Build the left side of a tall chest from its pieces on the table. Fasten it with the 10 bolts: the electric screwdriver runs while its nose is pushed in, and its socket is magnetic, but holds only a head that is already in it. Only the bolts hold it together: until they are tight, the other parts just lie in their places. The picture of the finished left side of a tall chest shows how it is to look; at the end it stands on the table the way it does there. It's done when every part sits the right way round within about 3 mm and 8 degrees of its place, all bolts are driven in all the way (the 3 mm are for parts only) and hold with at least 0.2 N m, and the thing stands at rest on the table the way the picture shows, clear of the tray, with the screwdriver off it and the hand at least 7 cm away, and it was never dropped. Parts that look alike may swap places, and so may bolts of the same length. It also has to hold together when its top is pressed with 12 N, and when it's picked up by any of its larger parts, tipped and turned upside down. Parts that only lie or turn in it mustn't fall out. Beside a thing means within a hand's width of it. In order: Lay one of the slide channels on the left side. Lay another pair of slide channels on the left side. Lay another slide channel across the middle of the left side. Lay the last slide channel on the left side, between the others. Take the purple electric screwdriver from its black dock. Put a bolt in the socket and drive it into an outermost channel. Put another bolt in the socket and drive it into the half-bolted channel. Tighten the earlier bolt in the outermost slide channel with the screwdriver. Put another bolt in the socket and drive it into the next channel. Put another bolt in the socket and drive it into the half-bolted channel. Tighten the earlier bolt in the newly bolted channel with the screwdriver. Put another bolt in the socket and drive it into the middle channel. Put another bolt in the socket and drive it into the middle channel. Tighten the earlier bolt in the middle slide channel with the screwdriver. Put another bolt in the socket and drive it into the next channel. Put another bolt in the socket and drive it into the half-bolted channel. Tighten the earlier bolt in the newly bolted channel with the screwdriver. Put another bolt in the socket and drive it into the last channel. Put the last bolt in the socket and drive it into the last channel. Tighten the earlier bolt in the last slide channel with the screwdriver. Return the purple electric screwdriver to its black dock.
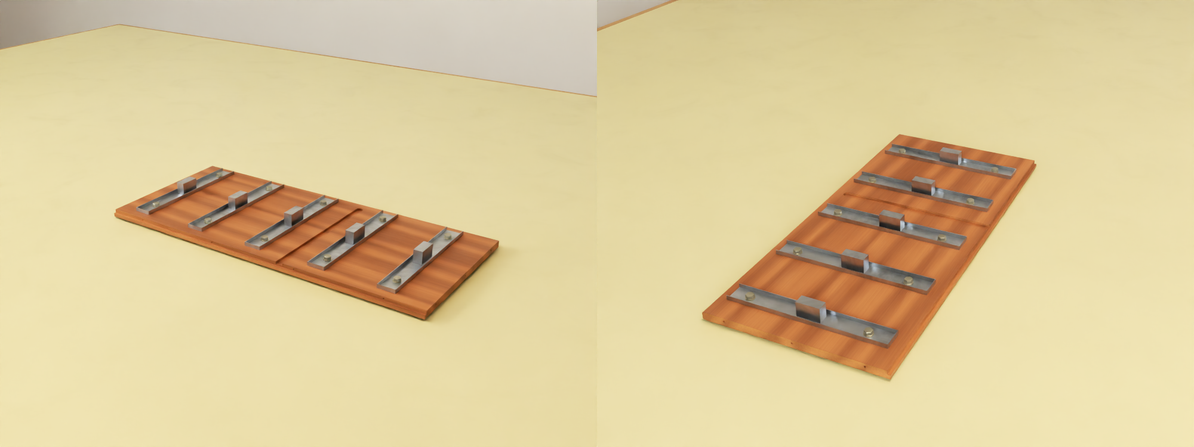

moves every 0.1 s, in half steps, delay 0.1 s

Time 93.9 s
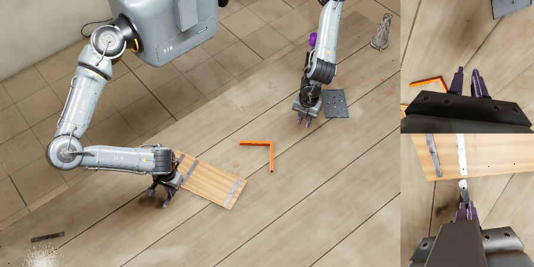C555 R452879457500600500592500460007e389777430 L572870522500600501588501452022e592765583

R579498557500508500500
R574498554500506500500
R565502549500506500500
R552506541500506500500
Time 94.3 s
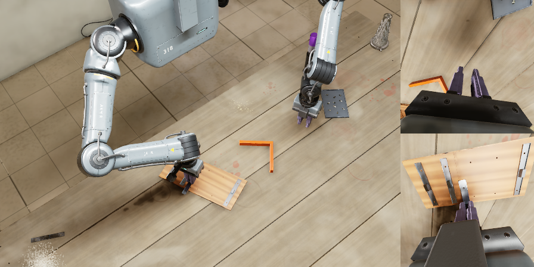C555 R469879468500600501589500455007e409785431 L572870522500600501588501452022e592765583

R541512531500504500500
R528524519500502500500
R515538511
R505538506e508512509
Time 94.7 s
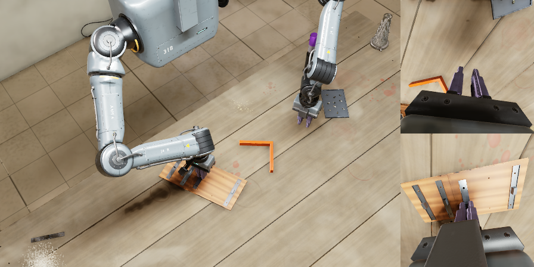C555 R476884473500600501588500453007e417790434 L572870522500600501588501452022e592765583

R499528502
R501514498
hold
hold
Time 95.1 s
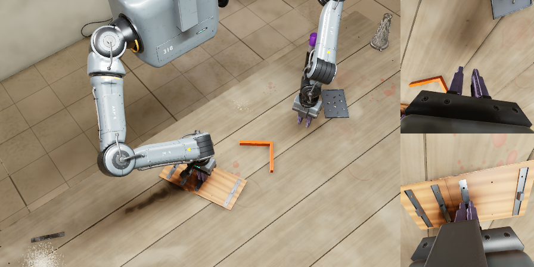C555 R476888473500600501589500453007e418791434 L572870522500600501588501452022e592765583

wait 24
R500502500
R500504500
R500506500
R500506500
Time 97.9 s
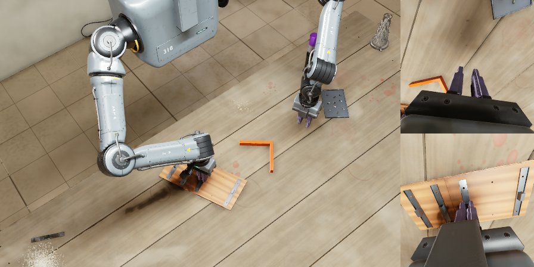C555 R476889473500600501588500453007e418792435 L572870522500600501588501452022e592765583

R499506502
hold
hold
hold
hold
hold
L500500500
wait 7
